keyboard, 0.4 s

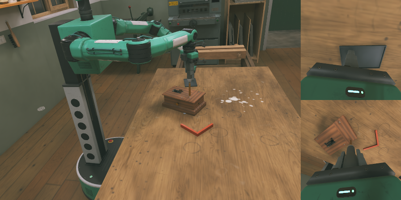R 176 516 1253, 0 100 1, 47 1 -88, 35. L 273 781 1740, 0 100 0, -26 0 -97, 0. Base. Camera 801, -5 48 88, 100 10 0

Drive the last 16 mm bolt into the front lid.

R> x10 L> a1 r10 w1 e5
